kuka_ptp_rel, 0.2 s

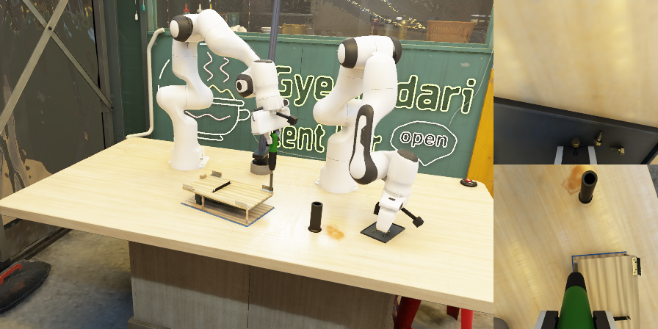R joints 30 4 29 126 0 37 -11, 367 136 278, 9 22 -97, 93 -36 1, 30. L joints -18 23 -9 147 29 16 21, 414 566 17, -3 -10 -99, 97 -25 -1, 2. Camera 1814 463 717, -90 -27 -34, -29 96 3

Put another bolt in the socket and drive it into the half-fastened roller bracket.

R: PTP_REL {A1 -0.15, A2 0.26, A3 -0.14, A4 -0.14, A5 -0.06, A6 -0.08, A7 -0.27}
R: GRIP(0.0)
L: GRIP(0.3)
